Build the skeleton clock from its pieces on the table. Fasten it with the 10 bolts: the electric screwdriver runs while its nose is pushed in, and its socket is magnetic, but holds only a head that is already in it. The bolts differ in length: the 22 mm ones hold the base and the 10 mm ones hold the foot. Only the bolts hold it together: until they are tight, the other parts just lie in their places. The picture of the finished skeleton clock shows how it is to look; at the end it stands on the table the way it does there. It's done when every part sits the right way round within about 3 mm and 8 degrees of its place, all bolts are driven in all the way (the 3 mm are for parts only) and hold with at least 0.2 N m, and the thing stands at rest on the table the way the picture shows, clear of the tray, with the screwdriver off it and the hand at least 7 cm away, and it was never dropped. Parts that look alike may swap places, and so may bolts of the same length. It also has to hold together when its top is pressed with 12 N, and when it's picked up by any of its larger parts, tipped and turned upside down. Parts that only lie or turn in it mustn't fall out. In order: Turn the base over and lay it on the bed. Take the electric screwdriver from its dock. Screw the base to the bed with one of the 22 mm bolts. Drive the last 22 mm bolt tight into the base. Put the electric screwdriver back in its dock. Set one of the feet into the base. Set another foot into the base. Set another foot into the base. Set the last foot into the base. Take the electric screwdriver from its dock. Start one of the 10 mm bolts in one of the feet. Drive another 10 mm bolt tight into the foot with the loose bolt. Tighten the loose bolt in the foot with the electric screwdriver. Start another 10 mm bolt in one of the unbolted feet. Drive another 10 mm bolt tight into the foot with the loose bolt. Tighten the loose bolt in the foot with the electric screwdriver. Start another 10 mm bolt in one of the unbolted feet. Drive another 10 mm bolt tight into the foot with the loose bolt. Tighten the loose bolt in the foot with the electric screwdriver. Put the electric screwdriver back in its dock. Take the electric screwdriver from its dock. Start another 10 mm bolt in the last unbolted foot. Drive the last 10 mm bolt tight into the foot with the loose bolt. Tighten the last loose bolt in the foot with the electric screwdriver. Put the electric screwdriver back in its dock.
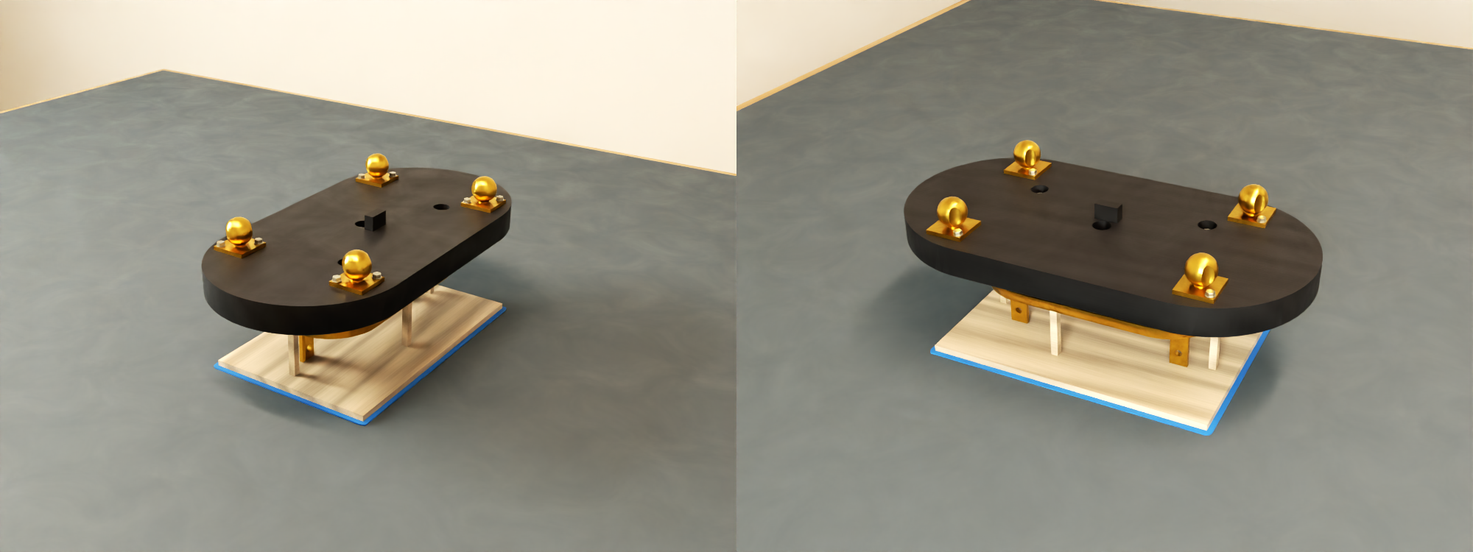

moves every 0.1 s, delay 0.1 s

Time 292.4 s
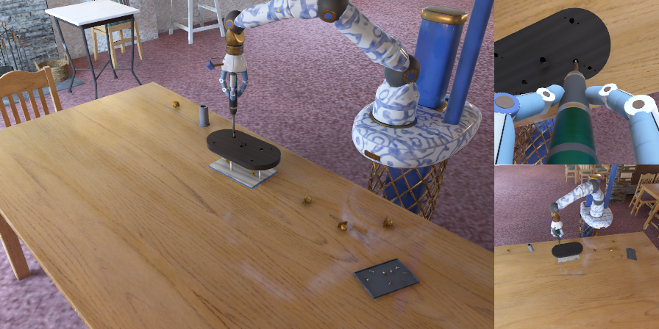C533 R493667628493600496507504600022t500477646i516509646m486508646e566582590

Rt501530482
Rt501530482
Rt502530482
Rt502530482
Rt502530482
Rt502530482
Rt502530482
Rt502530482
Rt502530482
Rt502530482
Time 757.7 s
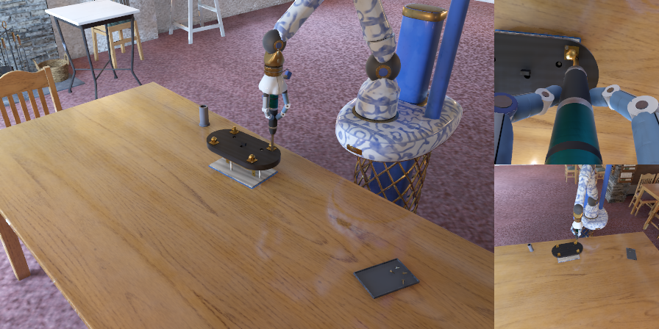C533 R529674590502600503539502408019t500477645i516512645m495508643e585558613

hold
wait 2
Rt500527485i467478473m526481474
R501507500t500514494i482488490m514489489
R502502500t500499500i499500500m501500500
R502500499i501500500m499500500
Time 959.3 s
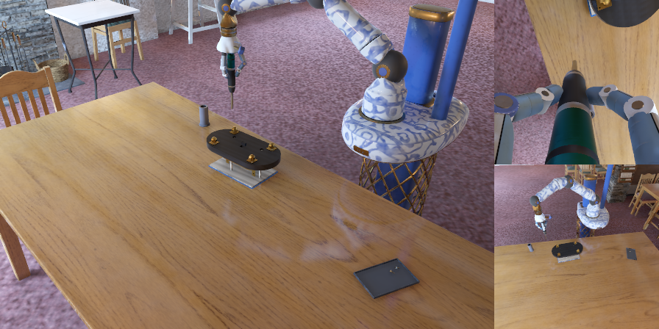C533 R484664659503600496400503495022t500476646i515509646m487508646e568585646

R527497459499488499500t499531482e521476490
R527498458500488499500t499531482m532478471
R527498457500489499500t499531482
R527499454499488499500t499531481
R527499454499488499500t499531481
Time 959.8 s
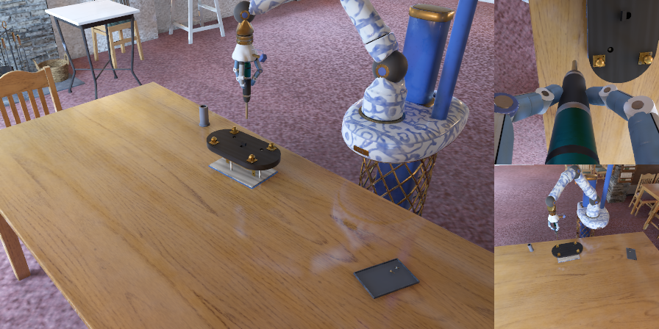C533 R499664634503600497404503473022t500476646i515509646m487508646e580570638

R527499455499488499500t499531481e516486485
R527498456499488500500t499531481
R527498457499489500500t499531481i466476468
R526500457500489499500t499531481
R525502457500489499500t499531482
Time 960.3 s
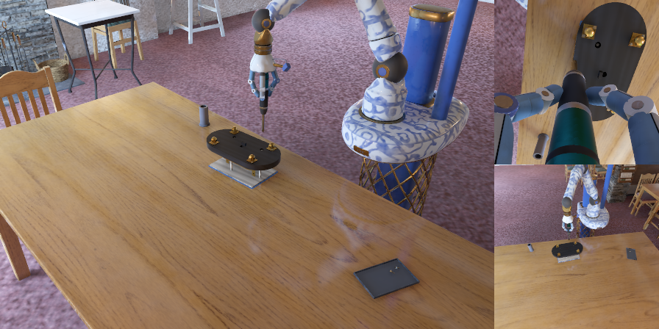C533 R515664608504600497412502452022t500476646i515509646m488508646e589561628

R524503457499489499500t499531482e506495488
R525503459499488499500t499531481
R524504460499488499500t499531481
R524506457499489500500t499531481
R524507456500489500500t499531481
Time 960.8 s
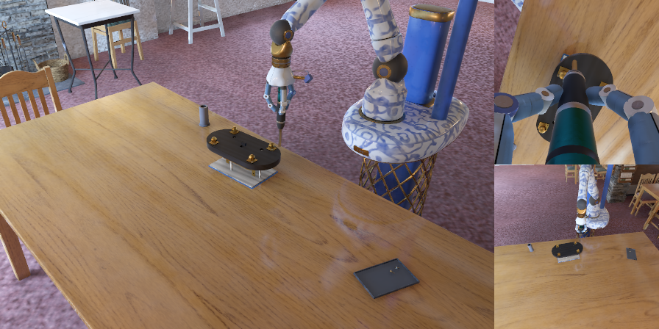C533 R530666584505600499425503434022t500476646i516509646m488508646e593558620

R526507457500488499500t499531481e493501490
R527508458499488499500t499531481
R526507459499489500500t499531481
R527507458499489500500t499531481
R527508456499488499500t499531481
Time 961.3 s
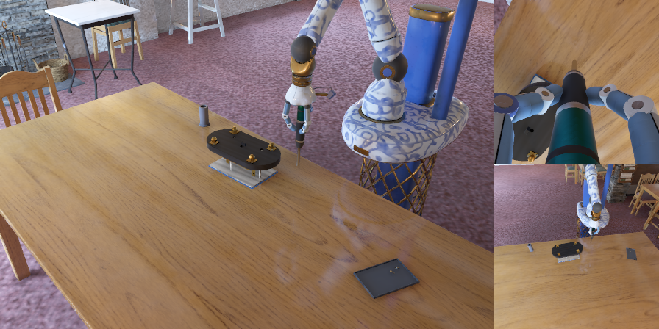C533 R545671559505600500441503419022t500476646i515509646m488508646e590558612

R526508457500488499500t499531481
R526507458500489500500t499531482e483510480
R526507457499489500500t499531482
R525508457499488499500t499531482
R525509456499488499500t499531482
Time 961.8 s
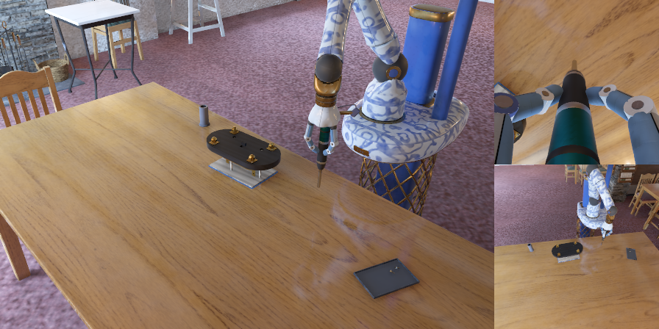C533 R561676534505600502460503408022t500476646i515509646m488508646e581563600

R526509457499489500500t499531482
R527508457499488500500t499531482
R526507456499488500500t499531482
R527507457499489500500t499531482m532478472e494520465
R528508459499489499500t499531482i466476469
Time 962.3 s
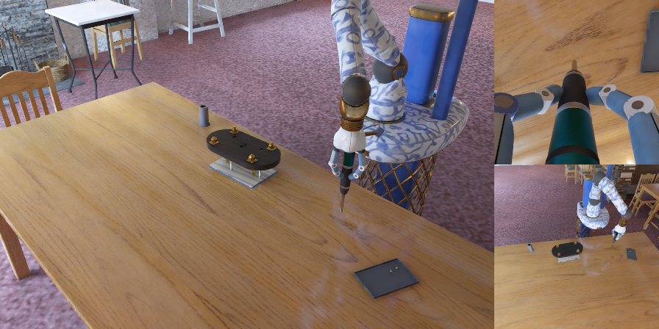C533 R576682509505600503483504402022t500476646i515509646m488508646e575572581

R528508459499488499500t499531482
R527508458499488500500t499531482
R526508458499489500500t499531482
R526508458499489500500t499531482
R524509462499490500500t499531482
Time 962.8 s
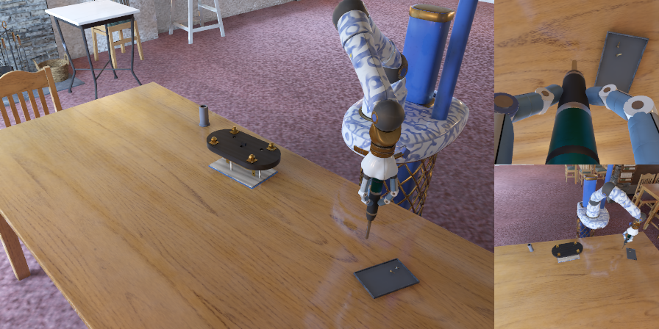C533 R593687486506600504504504400022t500476646i515509646m488508646e575585560

R521510468499491500500t499531482e509524473
R513508477499494500500t499531482
R506505487498497500500t499531481
R502503495t499531481
R501500499499499500500t499531481
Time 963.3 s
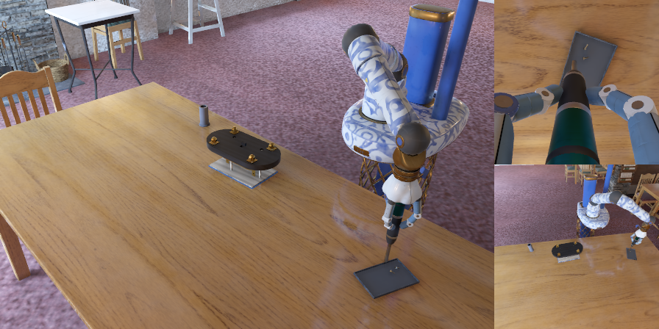C533 R603692470505600504518503402021t500476646i515509646m488508646e580596547

Rt499531481
Rt499531481
Rt499531481
Rt499531481i467476469
Rt499531481
Rt499531481
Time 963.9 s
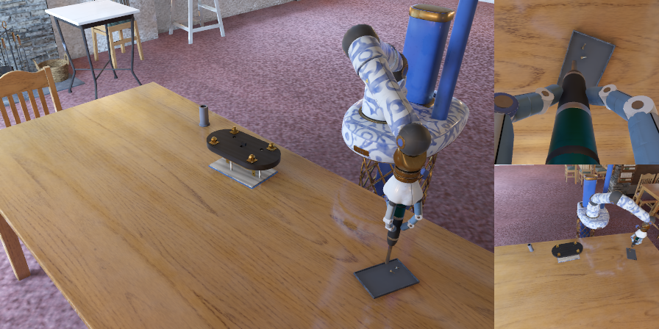C533 R603692470505600504519503402021t500476646i515509646m488508646e580596546

Rt499531481
Rt499531481m531477472
Rt499531481
Rt499531481
Rt499531481
Rt499531481
Rt499531481
Rt499531481
Rt499531481
Rt499531481
Rt499531481
Rt499531481
Rt499531481i467477470
Rt499531481
Rt499531481
Rt499531481
Rt499531481
Rt499531481
Rt499531481
Rt499531481
Rt499531481
Rt499531481
Rt499531481
Rt499531481
R501500499t499531481
R503501498t499531481
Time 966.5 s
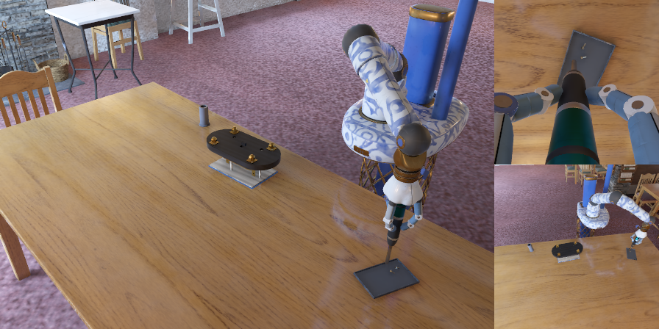C533 R603692470505600504519503402021t500476645i515509646m488507646e580596546

R505502497t499531481
R507504496t499531481
R506505496t499531481
R505504497t499531481
R503503499t499531481
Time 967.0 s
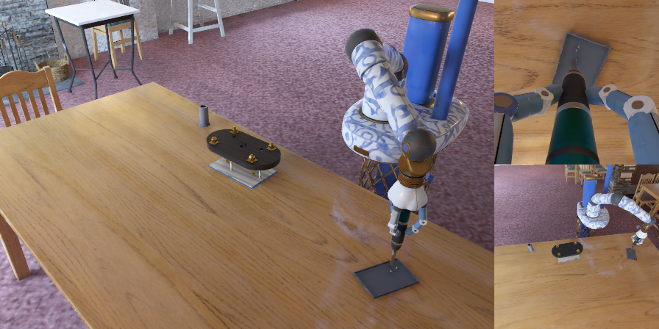C533 R606695468505600504519503402021t500476645i515509646m488507646e582598544

R501502500t499531481
R500501501t499531481
R500501501t499531481
R500501500t499531481
R501501500t499531481
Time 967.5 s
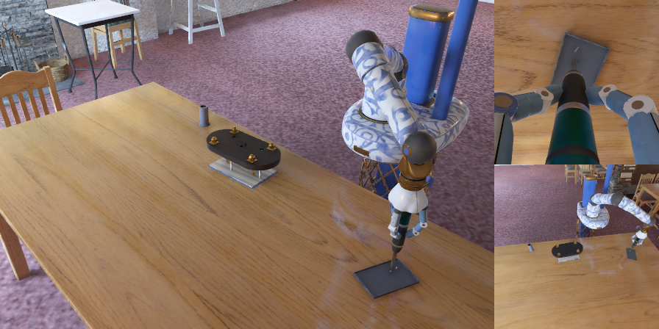C533 R606697468505600504519503402021t500476645i515509646m488507646e582599543

Rt499531481
Rt499531481
Rt499531481
Rt499531481
Rt499531481
Rt499531481
R499499500t499531481
R498499499500502500500t499531481
R497499499500504500500t499531481m530477472
R495500497500506500500t499531481
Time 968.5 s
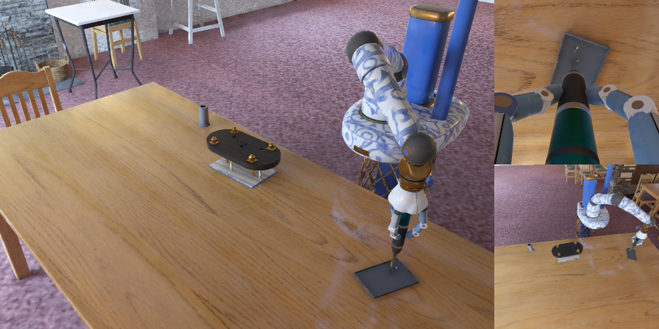C533 R606697467505600504518503402021t500476645i515509646m488507646e582600543

R493500494500508500500t499531482i468477471
R492500493500509500500t499532482
R492500493499510500500t499532482
R491500492499510500500t499532482
R491500491500510500500t499532481
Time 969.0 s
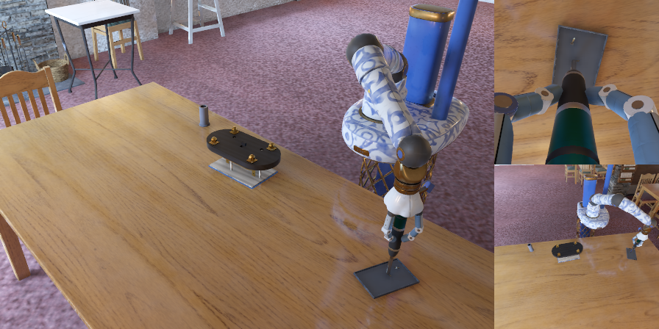C533 R602697464506600503502502400021t500476646i515509646m488507646e583601542

R491500492500510501500t499532481
R491500493499511501500t499532481
R492500492499511500500t499532481m530477473
R492500492500510500500t499532481
R492500492500510501500t499532481
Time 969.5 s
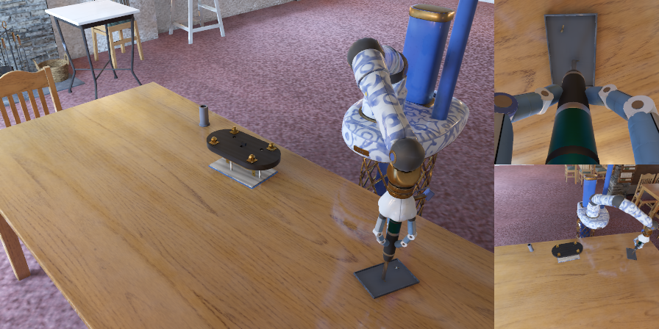C533 R596697460507600501482502402021t500476645i515509646m488507646e583604540

R492500492499510501500t499532481
R492500493499510500500t499532481
R492500493500510500500t499532481
R492500492500510501500t499532481e500508496
R493500492499510501500t499532481
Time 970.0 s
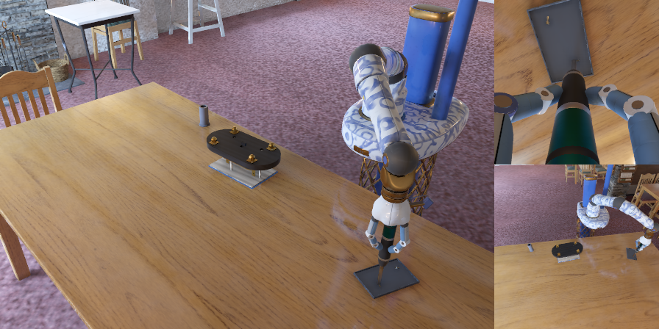C533 R590697456507600500463503407021t500476645i515509646m488507646e585607538

R492500493499510500500t499532481
R493500493500509500500t499532481
R495500495500507501500t499532481
R497500497499504501500t499532481
Rt499532481
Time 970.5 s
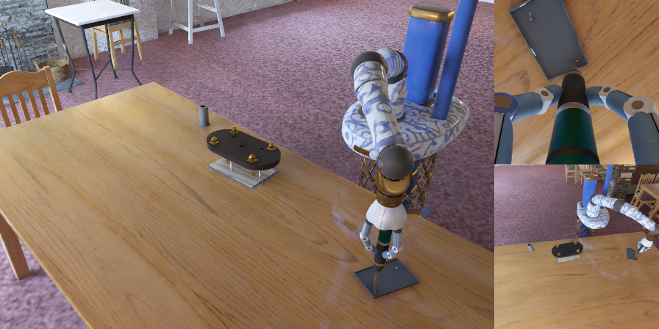C533 R585697452506600499448503415021t500476645i515509646m488507646e586611536

Rt499532481
R500500500500500500500t499532481
Rt499532481
Rt499532481
Rt499532481
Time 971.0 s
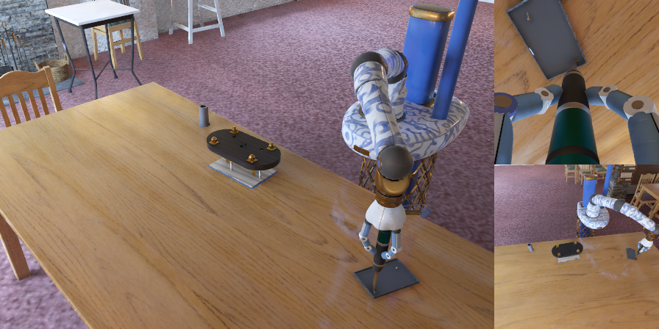C533 R585697452506600499447503416021t500476645i515509646m488507646e586611536

Rt499532481
Rt499532481
Rt499532481
Rt499532481
Rt499532481
